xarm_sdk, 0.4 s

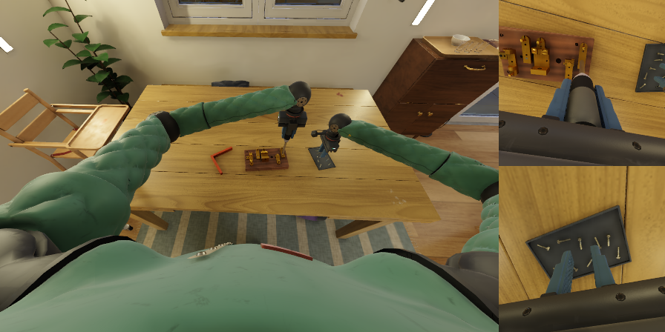R 692 -367 43, 0 0 -100, 99 11 0, 26. L 676 -154 188, 0 -1 -100, 0 -100 1, 31. Camera 134 -2 762, 54 3 -84, 4 -100 0
right.set_servo_cartesian([692.3, -366.6, 43.5, 179.9, -0.2, 96.2])
right.set_gripper_position(197)
left.set_servo_cartesian([675.5, -153.8, 188.5, 179.5, 0.2, 0.0])
left.set_gripper_position(239)

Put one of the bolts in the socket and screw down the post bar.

right.set_servo_cartesian([692.5, -366.6, 43.2, 180.0, -0.2, 96.3])
left.set_servo_cartesian([675.1, -153.2, 183.4, 179.7, 0.3, 0.0])
left.set_gripper_position(163)
